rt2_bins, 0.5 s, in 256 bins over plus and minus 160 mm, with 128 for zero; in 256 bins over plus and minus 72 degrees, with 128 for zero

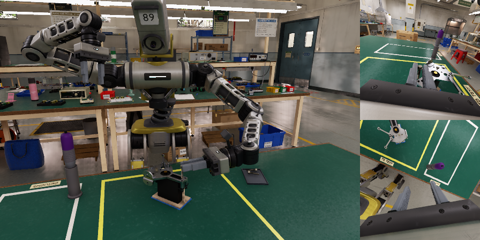R 307 -230 1138, 24 1 -97, 72 -67 18, 52. L 531 69 899, 9 -99 -12, -99 -8 -7, 13. Base. Camera 1174 -16 1234, -95 10 -28, 11 99 -1

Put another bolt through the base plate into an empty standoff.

0 128 128 128 128 128 128 135 127 127 124 128 128 128 235 128 128 128
